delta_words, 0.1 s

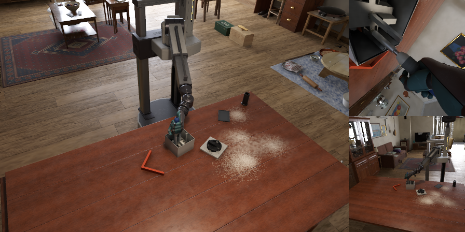R -8 977 988, -86 12 -49, 50 21 -84, 0, tips 35 65 102, 19 34 77, 5 28 74, -9 26 68, -20 28 65. Base. Camera 1919, 2 66 75, 100 -3 0

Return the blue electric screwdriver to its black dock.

R up 2 tipaway 0t499502499i500498497m500500501r500500499l502502487
